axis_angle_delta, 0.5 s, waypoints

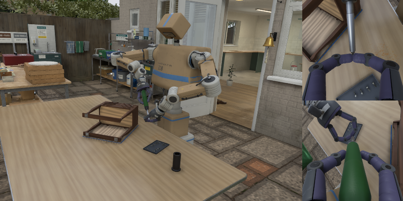R 301 50 226, 25 69 -68, 64 -64 -42, 23, tips 0 -19 145, 0 20 146. L 338 150 124, 0 -71 -71, -97 18 -19, 0, tips 0 7 130, 0 -6 130. Base. Camera 1124 1257 654, -56 -78 -28, -82 57 4

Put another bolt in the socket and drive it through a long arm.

right position: 0.0 0.0 0.0; rotation: 0.25 0.68 -0.69 11.6; gripper: 0.8; thumb: 0.0 2.7 -1.3; index: 0.0 -4.1 -2.4
left position: 0.0 0.0 0.0; rotation: 0.43 0.78 0.45 0.6; thumb: 0.0 -1.1 -0.8; index: 0.0 1.7 -1.2
base: 0.0 0.0 -0.1
